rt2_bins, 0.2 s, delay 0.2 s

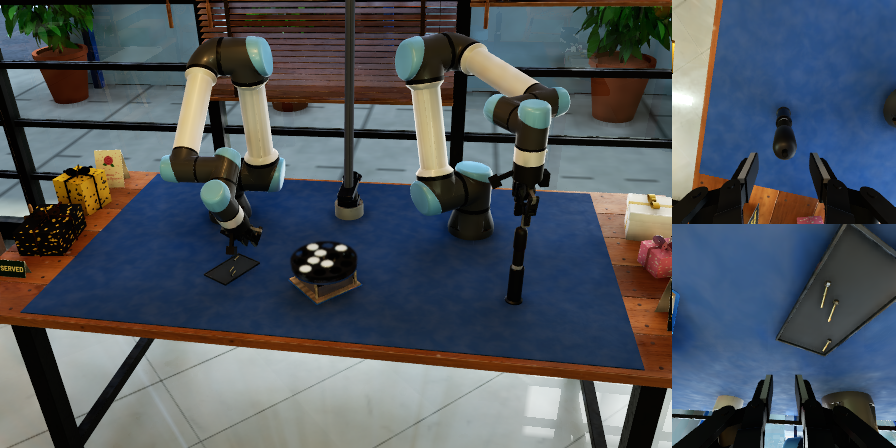R 374 -241 856, -55 8 -83, -6 -100 -5, 24. L 449 542 1036, -1 -1 -100, -97 -26 1, 55. Camera 2000 385 1867, -85 -19 -49, -19 98 -4

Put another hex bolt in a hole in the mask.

0 126 110 115 127 149 123 183 128 128 128 128 128 128 91
